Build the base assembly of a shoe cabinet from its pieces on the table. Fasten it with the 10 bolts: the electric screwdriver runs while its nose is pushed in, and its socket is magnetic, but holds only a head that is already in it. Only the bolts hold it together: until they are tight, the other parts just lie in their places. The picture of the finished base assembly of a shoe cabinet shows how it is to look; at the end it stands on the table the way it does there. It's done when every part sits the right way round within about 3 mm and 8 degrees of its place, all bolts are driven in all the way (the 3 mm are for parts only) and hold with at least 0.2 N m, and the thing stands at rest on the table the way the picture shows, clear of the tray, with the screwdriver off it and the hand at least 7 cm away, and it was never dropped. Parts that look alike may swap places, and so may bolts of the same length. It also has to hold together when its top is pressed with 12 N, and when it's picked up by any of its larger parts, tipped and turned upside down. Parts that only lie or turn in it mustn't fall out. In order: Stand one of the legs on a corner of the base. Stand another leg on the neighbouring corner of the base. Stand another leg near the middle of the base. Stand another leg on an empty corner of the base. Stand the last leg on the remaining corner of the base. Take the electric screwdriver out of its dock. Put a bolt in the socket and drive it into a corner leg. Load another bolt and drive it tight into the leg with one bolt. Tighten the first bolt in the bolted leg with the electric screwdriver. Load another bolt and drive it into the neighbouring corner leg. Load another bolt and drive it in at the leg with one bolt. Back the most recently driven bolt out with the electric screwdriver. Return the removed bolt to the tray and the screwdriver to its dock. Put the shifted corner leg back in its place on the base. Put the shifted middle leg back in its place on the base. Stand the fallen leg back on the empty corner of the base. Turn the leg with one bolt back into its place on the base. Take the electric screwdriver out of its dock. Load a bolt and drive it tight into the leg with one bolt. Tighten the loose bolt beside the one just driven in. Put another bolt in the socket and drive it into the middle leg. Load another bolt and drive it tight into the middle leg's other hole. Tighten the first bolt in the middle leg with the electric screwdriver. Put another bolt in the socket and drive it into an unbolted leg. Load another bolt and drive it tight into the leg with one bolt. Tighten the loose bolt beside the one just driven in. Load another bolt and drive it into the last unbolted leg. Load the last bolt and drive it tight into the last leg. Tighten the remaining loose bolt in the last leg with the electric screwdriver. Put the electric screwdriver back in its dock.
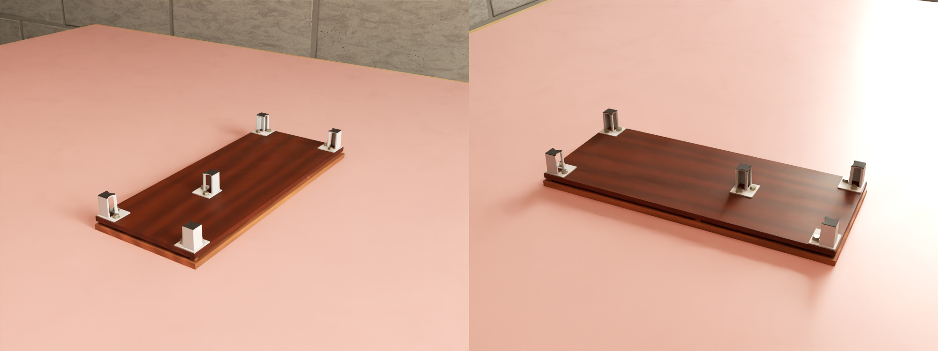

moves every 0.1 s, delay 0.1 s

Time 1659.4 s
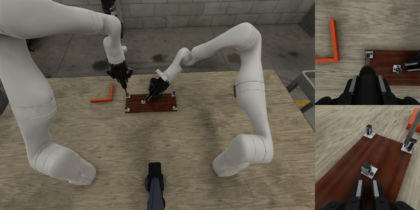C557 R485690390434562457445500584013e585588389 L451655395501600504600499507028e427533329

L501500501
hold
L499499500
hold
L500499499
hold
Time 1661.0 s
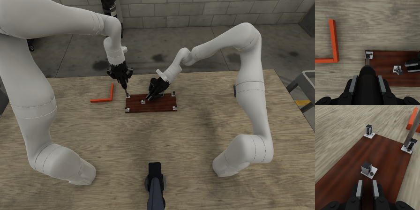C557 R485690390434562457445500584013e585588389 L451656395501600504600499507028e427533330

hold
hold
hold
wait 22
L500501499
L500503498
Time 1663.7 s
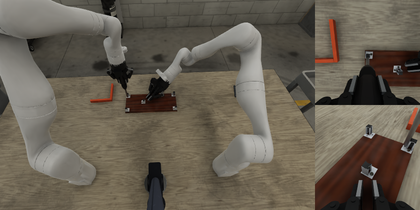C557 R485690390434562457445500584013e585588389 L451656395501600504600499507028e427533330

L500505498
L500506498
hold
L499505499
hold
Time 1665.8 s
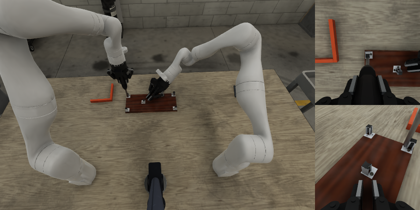C557 R485690390434562457445500584013e585588389 L451656395501600504600499507028e427533330

hold
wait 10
L500502499
L500503499
L500505499
L500505499
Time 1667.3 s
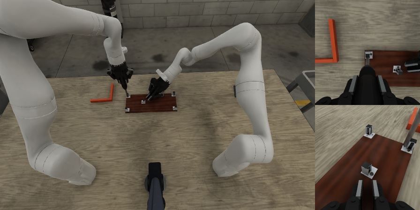C557 R485690390434562457445500584013e585588389 L451656395501600504600498507028e427533330

hold
L499504499
hold
L499505499
hold
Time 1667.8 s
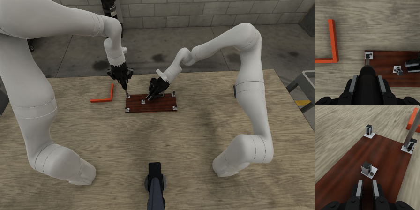C557 R485690390434562457445500584013e585588389 L451657395501600504600498507028e427533330

hold
hold
hold
hold
hold
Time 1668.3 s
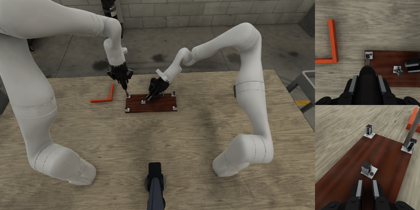C557 R485690390434562457445500584013e585588389 L451657395501600505600498507028e427533330

hold
L500504499
L500501500
L501498500
L500498500
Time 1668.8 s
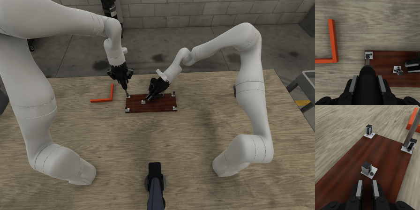C557 R485690390434562457445500584013e585588389 L451656395501600504600499507028e427534330

L500499500
hold
hold
hold
hold
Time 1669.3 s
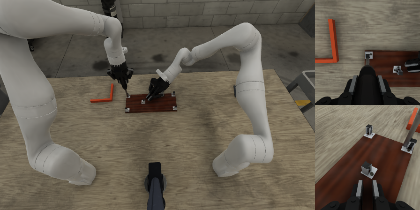C557 R485690390434562457445500584013e585588389 L451656395501600504600499507028e427534330

hold
hold
hold
hold
hold
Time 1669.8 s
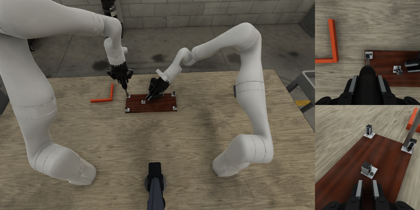C557 R485690390434562457445500584013e585588389 L451656395501600504600499507028e427534330

hold
hold
hold
hold
hold
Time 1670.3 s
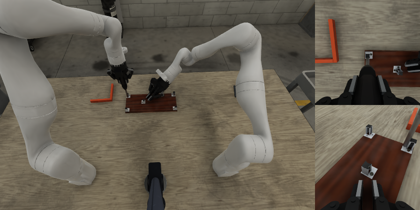C557 R485690390434562457445500584013e585588389 L451656395501600504600499507028e427534330

hold
hold
hold
hold
hold
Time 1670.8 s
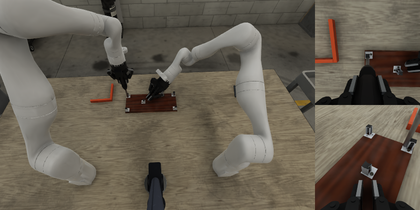C557 R485690390434562457445500584013e585588389 L451656395501600504600499507028e427534330

hold
hold
hold
hold
hold
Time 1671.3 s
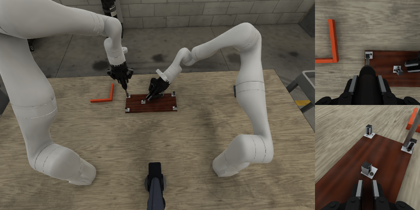C557 R485690390434562457445500584013e585588389 L451656395501600504600499507028e427534330

hold
hold
hold
hold
hold
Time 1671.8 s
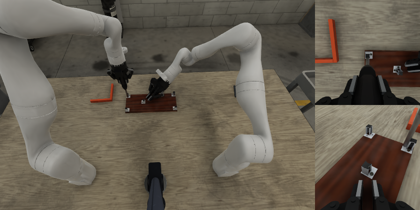C557 R485690390434562457445500584013e585588389 L451656395501600504600499507028e427534330

hold
hold
hold
hold
hold
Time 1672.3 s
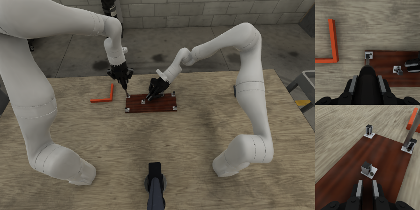C557 R485690390434562457445500584013e585588389 L451656395501600504600499507028e427534330

hold
hold
hold
hold
hold
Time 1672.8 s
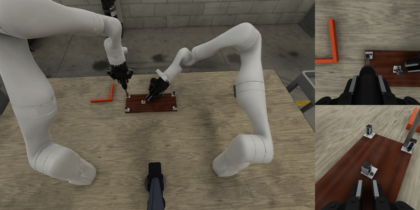C557 R485690390434562457445500584013e585588389 L451656395501600504600499507028e427534330

hold
hold
hold
hold
hold
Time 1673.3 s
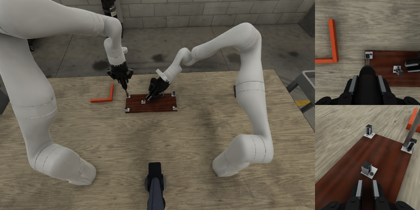C557 R485690390434562457445500584013e585588389 L451656395501600504600499507028e427534330

hold
hold
hold
hold
hold
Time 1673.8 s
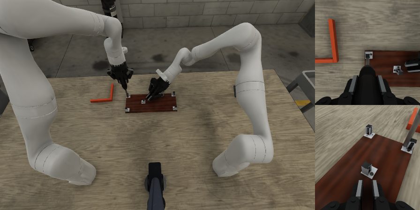C557 R485690390434562457445500584013e585588389 L451656395501600504600499507028e427534330

hold
hold
hold
hold
hold
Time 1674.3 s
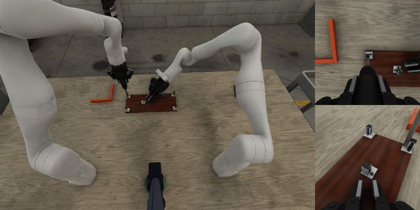C557 R485690390434562457445500584013e585588389 L451656395501600504600499507028e427534330

hold
hold
hold
hold
hold
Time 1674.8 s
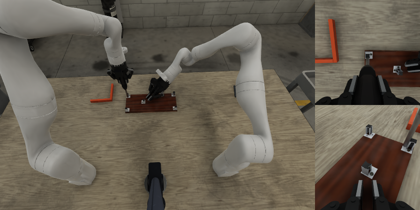C557 R485690390434562457445500584013e585588389 L451656395501600504600499507028e427534330

hold
hold
hold
hold
hold
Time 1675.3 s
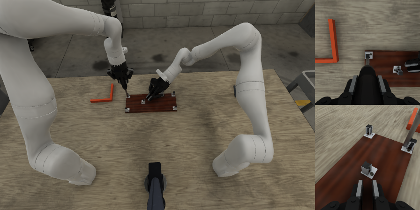C557 R485690390434562457445500584013e585588389 L451656395501600504600499507028e427534330

hold
hold
hold
hold
hold
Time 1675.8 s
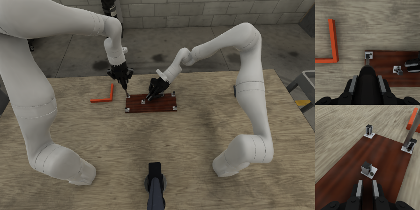C557 R485690390434562457445500584013e585588389 L451656395501600504600499507028e427534330

hold
hold
hold
hold
hold
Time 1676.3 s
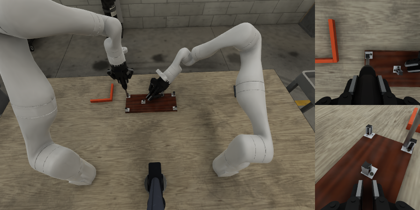C557 R485690390434562457445500584013e585588389 L451656395501600504600499507028e427534330

hold
hold
hold
hold
hold
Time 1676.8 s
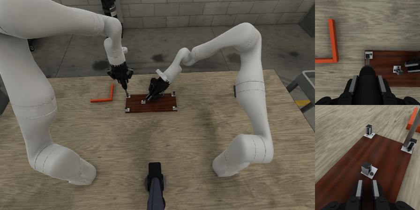C557 R485690390434562457445500584013e585588389 L451656395501600504600499507028e427534330

hold
hold
L500501499
L500503499
L500505499
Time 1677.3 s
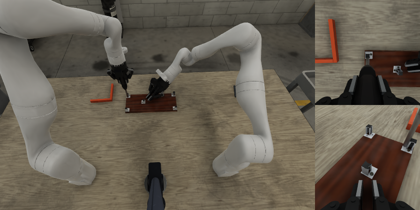C557 R485690390434562457445500584013e585588389 L451656395501600504600499507028e427534330

L500506499
hold
L499505499
hold
hold
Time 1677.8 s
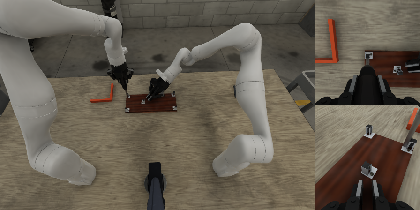C557 R485690390434562457445500584013e585588389 L451657395501600504600499507028e427534330

hold
hold
hold
hold
hold
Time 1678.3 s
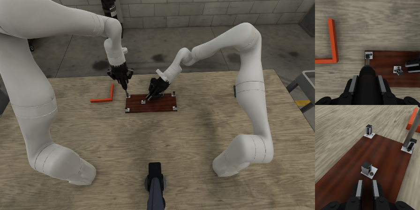C557 R485690390434562457445500584013e585588389 L451657395501600504600498507028e427534330

hold
L499505498
hold
hold
L499504499499500501500
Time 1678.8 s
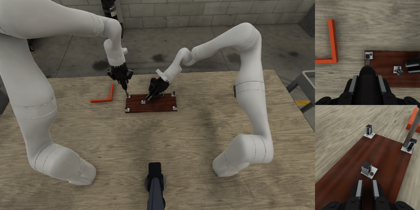C557 R485690390434562457445500584013e585588389 L451657394501600505600498507028e427533330

hold
L499505499
hold
L499505499
hold
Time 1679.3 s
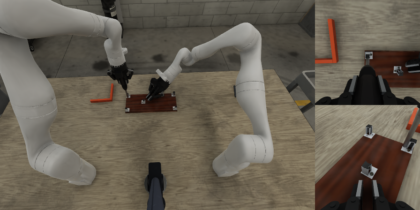C557 R485690390434562457445500584013e585588389 L451657395501600504600499507028e427534330

L499505499
hold
hold
L499501500
L499498500
